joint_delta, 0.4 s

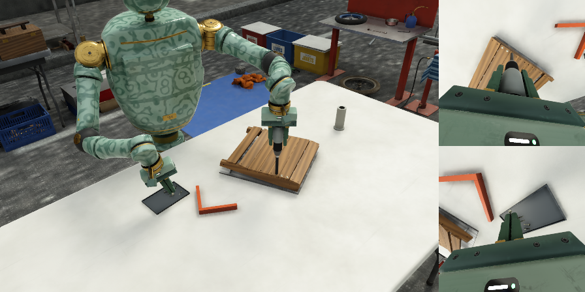R joints 46 20 -38 89 93 -118 -94, 508 -115 64, -1 32 -95, -12 -94 -31, 2. L joints 83 31 -63 69 116 -128 48, 600 253 200, 0 0 -100, -50 -87 0, 36. Torso joints 304. Base. Camera 1468 -292 893, -77 30 -57, 40 92 -6

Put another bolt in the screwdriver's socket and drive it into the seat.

R484485537495524566883498 L495500501499493506495490
